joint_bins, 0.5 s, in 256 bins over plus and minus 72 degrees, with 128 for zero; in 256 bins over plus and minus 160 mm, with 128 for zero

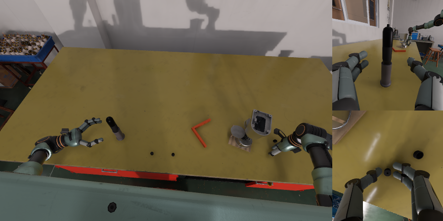R joints 8 38 62 39 -76 35, 418 -541 18, 0 1 -100, 60 -80 0, 24, tips 0 -21 146, 12 20 147, -12 20 147. L joints 2 36 40 132 -98 -37, 396 363 141, 41 -91 3, -91 -42 0, 89, tips 0 54 146, 12 -53 147, -12 -52 147. Torso joints 811. Base. Camera 122 7 799, 54 5 -84, 10 -100 0

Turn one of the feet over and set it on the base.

128 128 128 128 128 128 11 128 136 128 128 121 128 128 119 128 128 128 128 128 128 128 181 128 128 128 128 128 128 128 128 128 128 128 128 128
